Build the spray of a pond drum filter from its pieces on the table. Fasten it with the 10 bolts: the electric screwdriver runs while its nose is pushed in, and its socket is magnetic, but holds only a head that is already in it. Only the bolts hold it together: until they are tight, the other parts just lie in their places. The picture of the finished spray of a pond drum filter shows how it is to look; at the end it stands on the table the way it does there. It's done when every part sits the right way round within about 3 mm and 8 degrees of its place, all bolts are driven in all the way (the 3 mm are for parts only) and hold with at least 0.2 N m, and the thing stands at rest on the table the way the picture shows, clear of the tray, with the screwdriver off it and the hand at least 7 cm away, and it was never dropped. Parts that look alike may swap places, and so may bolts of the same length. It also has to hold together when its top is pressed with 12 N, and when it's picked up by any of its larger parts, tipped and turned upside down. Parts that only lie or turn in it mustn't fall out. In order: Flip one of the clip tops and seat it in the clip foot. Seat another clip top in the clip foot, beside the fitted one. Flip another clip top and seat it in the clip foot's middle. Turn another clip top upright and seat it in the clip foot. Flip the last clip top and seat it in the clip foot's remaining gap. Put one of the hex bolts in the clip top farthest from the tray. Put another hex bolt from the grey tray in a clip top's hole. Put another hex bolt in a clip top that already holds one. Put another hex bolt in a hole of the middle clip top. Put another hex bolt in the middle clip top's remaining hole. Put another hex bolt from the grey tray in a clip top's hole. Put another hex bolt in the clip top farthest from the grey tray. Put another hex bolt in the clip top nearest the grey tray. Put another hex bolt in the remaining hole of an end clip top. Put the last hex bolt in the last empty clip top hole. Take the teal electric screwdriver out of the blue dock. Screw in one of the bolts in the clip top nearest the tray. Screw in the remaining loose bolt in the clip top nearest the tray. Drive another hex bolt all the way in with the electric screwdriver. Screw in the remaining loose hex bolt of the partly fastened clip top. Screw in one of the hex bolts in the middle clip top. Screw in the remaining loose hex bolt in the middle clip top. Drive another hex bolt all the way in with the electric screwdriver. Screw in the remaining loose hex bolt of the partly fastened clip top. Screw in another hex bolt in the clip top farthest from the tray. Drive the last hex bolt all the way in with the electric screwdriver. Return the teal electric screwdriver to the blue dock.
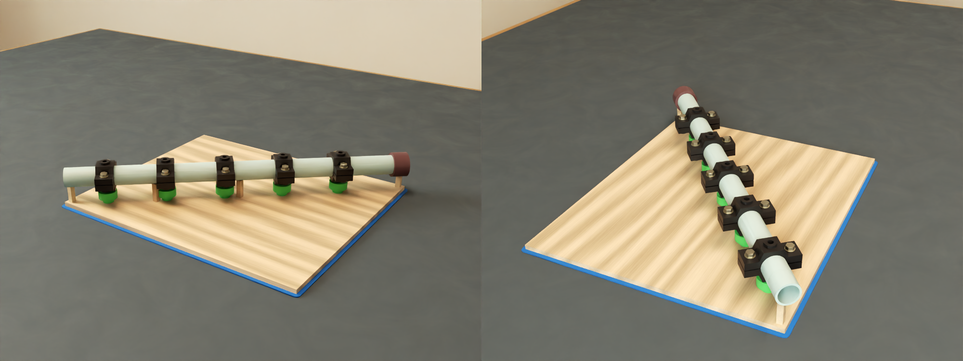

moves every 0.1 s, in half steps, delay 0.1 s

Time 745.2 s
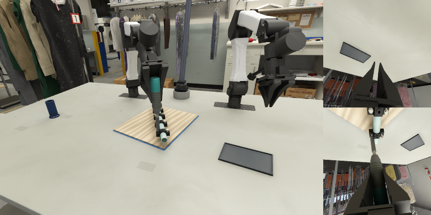C524 R496552384524565428595498530030 L591568389501592462600498498012

R507456488
hold
R507458486
R507462486
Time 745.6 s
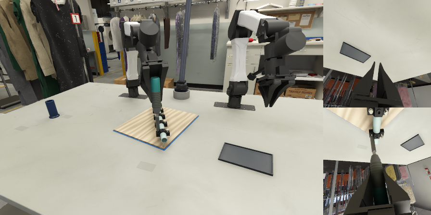C524 R496552384524565428595498530030 L591568389501592462600498498012

hold
R507464486
hold
R507464486
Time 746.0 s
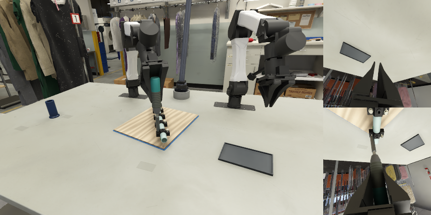C524 R496552384524565428595498530030 L591568389501592462600498498012

hold
hold
hold
hold
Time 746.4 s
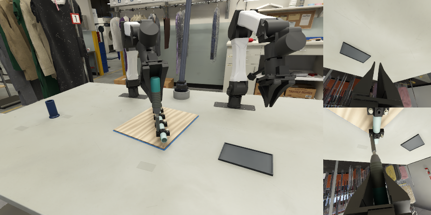C524 R496552384524565428595498530030 L591568389501592462600498498012

hold
hold
hold
hold
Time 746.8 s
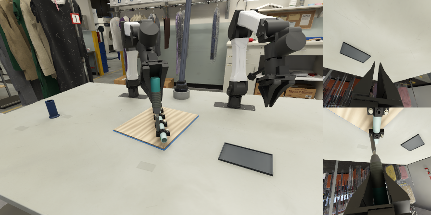C524 R496552384524565428595498530030 L591568389501592462600498498012

hold
hold
hold
hold
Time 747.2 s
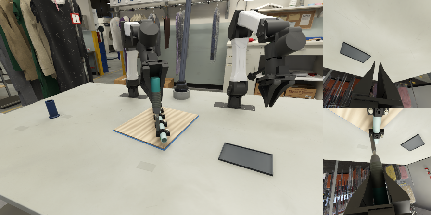C524 R496552384524565428595498530030 L591568389501592462600498498012

hold
hold
hold
hold
